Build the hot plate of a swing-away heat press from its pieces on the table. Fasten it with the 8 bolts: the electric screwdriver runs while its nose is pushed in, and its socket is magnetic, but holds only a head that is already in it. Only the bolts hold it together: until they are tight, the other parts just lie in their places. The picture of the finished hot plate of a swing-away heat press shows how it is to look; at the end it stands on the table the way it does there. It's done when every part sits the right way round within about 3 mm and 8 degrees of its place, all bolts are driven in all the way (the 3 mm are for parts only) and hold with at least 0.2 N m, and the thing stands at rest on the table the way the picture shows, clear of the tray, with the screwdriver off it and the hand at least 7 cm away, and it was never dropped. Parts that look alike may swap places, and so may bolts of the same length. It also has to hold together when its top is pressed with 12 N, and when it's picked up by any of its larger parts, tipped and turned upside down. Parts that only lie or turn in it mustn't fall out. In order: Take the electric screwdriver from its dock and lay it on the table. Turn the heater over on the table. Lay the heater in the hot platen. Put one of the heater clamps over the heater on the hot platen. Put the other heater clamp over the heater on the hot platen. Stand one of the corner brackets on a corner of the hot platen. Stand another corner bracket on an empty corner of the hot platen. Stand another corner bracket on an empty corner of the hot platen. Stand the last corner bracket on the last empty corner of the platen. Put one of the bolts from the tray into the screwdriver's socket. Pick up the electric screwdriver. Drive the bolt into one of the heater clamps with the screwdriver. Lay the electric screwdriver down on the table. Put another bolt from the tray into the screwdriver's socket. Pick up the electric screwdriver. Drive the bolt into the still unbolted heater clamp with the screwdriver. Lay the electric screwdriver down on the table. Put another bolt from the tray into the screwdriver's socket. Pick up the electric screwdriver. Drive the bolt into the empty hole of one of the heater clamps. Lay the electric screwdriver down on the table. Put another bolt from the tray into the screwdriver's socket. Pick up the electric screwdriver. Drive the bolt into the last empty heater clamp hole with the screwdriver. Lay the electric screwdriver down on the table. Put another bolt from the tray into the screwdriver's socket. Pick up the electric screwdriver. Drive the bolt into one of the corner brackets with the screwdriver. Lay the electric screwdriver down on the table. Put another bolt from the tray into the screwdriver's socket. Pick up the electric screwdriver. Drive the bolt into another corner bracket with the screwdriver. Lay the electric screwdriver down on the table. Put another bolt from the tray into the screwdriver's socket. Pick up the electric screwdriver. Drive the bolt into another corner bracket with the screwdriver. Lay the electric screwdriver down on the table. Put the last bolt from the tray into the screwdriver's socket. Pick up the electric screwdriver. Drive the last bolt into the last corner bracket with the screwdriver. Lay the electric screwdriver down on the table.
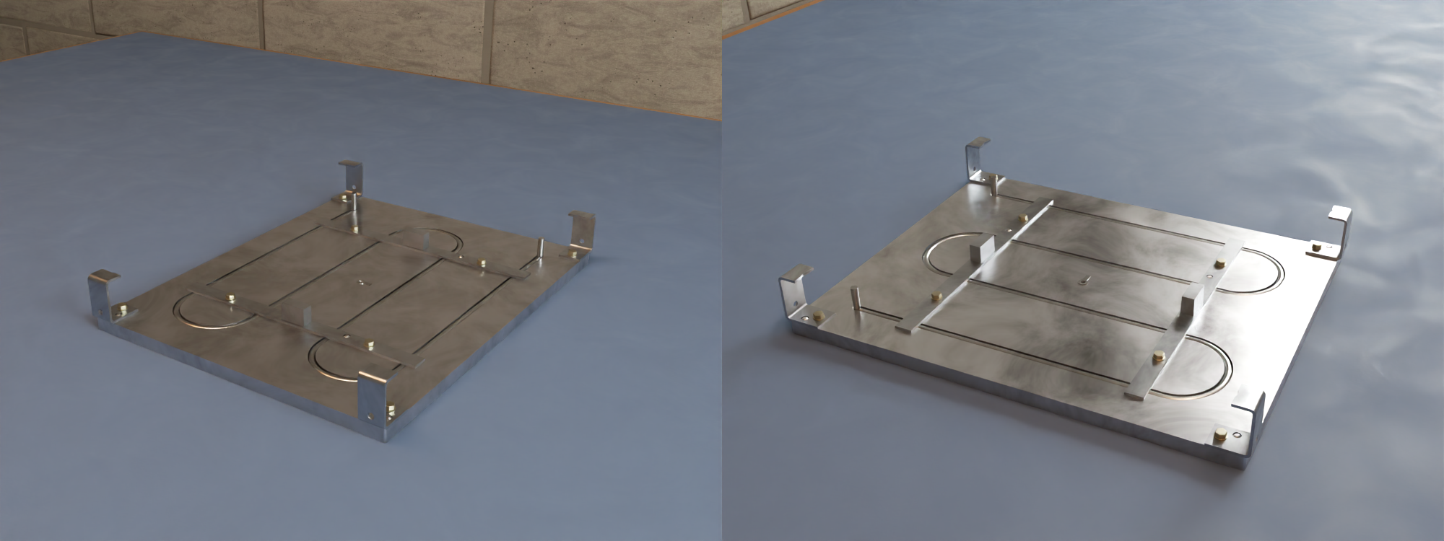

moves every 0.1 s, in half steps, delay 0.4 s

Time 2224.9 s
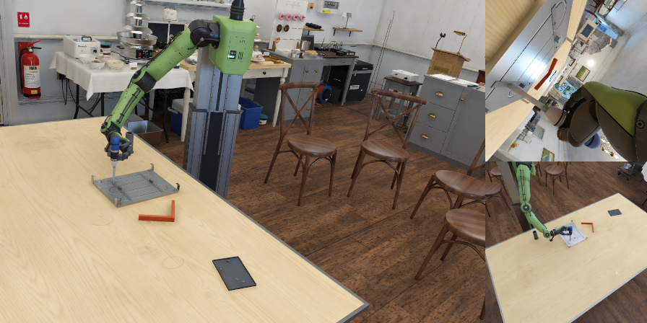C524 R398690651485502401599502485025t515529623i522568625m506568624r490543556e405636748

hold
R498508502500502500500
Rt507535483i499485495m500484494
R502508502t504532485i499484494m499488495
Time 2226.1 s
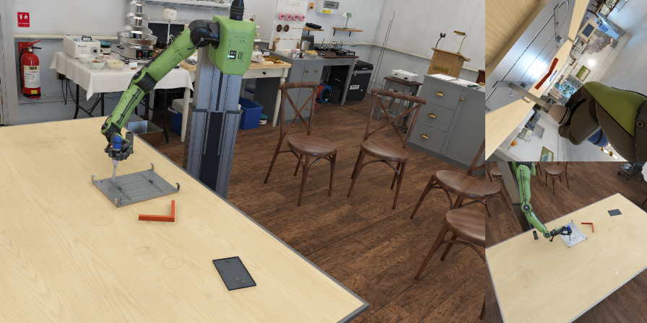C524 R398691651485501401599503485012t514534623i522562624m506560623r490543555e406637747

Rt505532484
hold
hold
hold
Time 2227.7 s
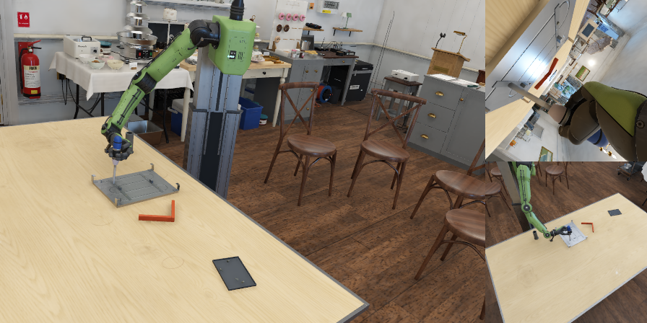C524 R399691651485500401599503485012t514534623i522561624m506560623r490543554e406637747

hold
hold
hold
hold
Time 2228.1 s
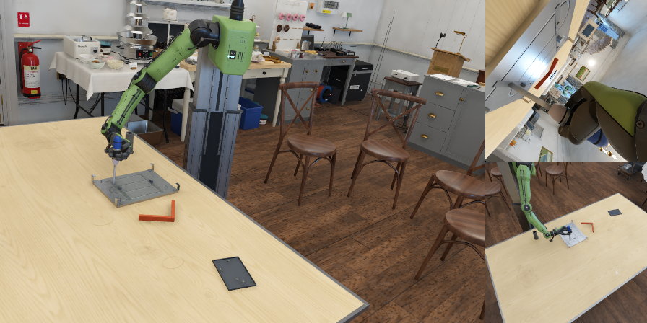C524 R399691651485500401599503485012t515534623i522562624m506560623r490543554e406637747

hold
hold
hold
Rm498488493
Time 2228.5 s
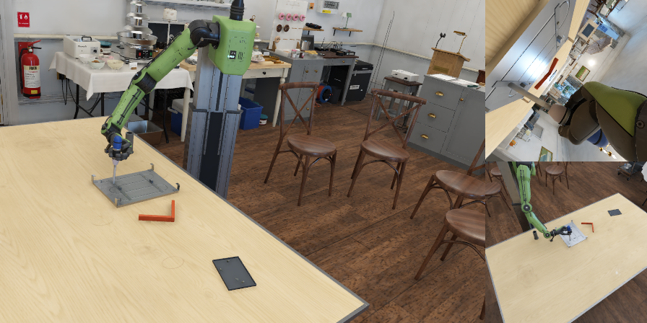C524 R399691651485500401599503485012t515534623i522562624m507559623r490543554e406637747

hold
hold
hold
hold
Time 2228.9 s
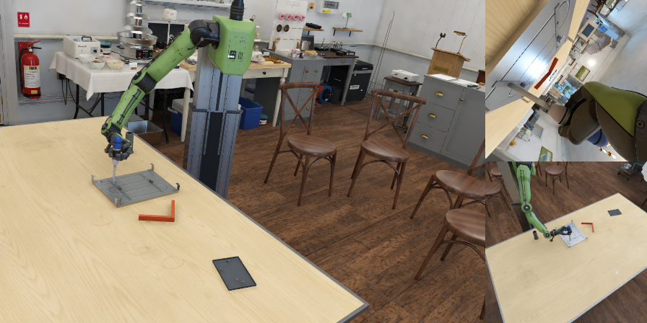C524 R399691651485500401599503485012t515534623i522561624m507559623r490543554e406637747

Rm500489494
hold
hold
hold
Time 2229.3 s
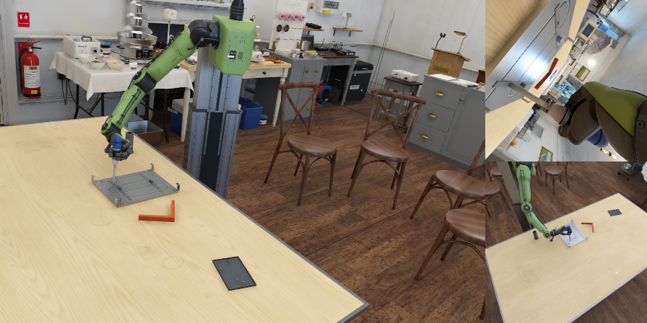C524 R399691651485500401599503485012t515534623i522561624m505559623r490543554e406637747

R499510504
R499512504t505532485
Rt505532484
R498512502506504499500
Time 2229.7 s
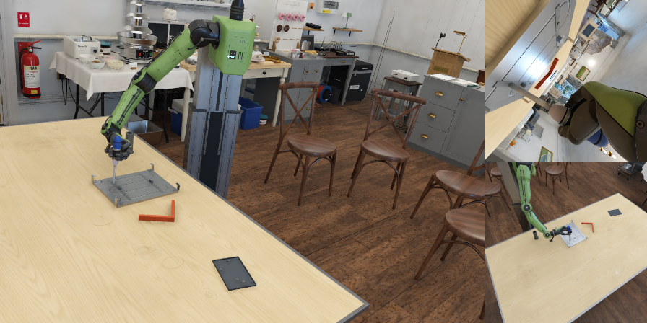C524 R399691651485500401599503485012t515534623i522562624m505559623r490543554e406637747

Ri499486495
hold
hold
hold
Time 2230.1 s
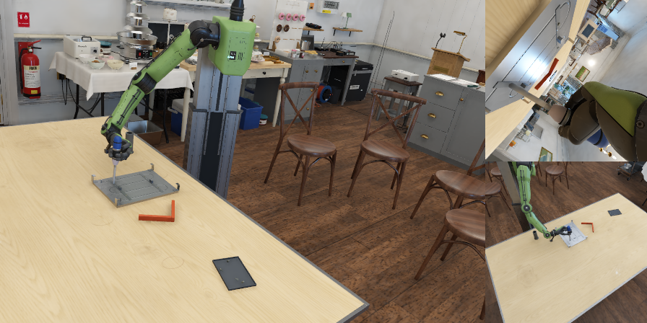C524 R399691651485500401599503485011t514534623i522561624m505559623r490544555e406637747

hold
hold
hold
hold
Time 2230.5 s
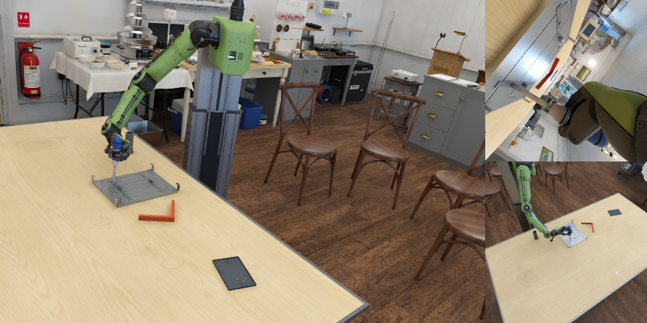C524 R398692651484500401599503484011t514534623i522561624m505559623r490544555e406637747

Rm500488493
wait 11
Ri499485494
hold
Rt505531485
hold
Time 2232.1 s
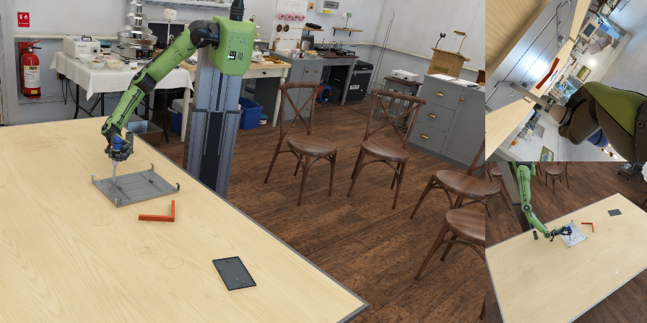C524 R398692651484501401599503484011t515534623i522561624m505559623r490544555e406637747

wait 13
R499506504t505529487i498487495m500489493
R498500498t505527488m500490494
R497496491t504526489i499488496
R496496485502502498500t504525490i499489496m500491495
R497498481502504498500
R497496481t503523491
R498494486500504498500t503522491m500491495
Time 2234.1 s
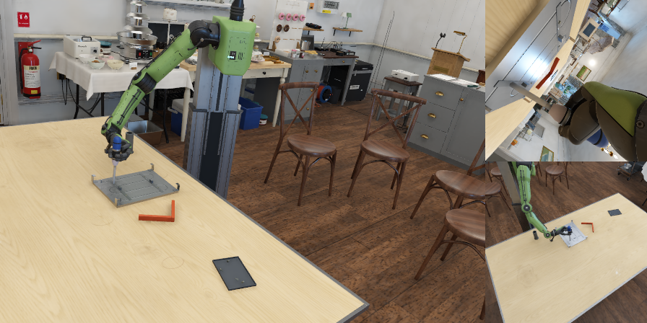C524 R398691650484501401599503484011t515534623i522561624m505559623r490544555e406637747

R500492490t502521492i500490497
R501488492500500500500t502520492
R503482496500498500500t501522492i499488497m500489495
R502482502500496500500
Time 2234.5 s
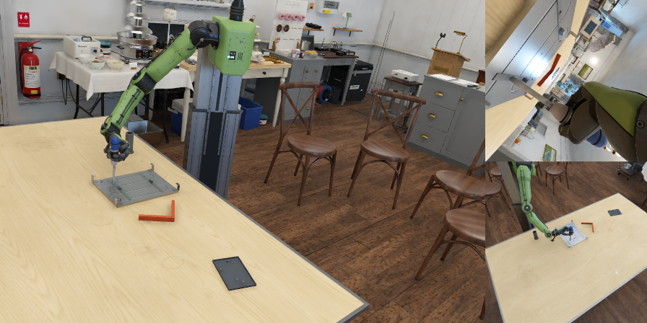C524 R397691647482502402598503482009t516536622i522561624m506559623r490543556e406637746

R501480508500492500500i498487496
R500482514500490498500
R501486518500488498500
R503490521500490500500
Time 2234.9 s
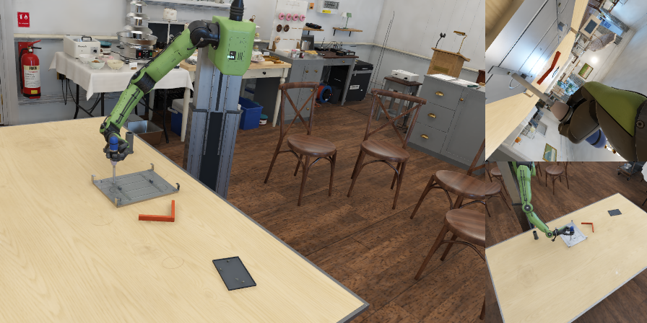C524 R397689645482502402598503482008t517537622i523561624m506559623r490543556e405636745

R503492521500492500500t500521491
R503494517500494500500
hold
hold
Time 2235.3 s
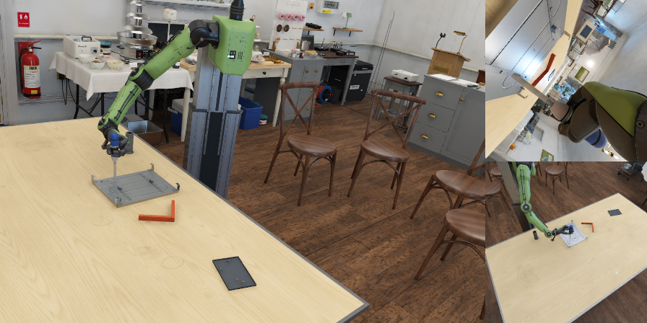C524 R397685648488502401599502488008t517537623i522561625m507559623r490543556e402633747

hold
hold
hold
Rt499520492
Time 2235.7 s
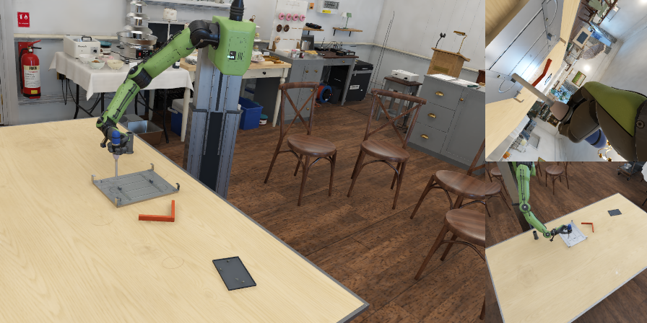C524 R398685651493502400600502493008t517537622i522561625m507559623r490543556e400632748

hold
hold
hold
hold
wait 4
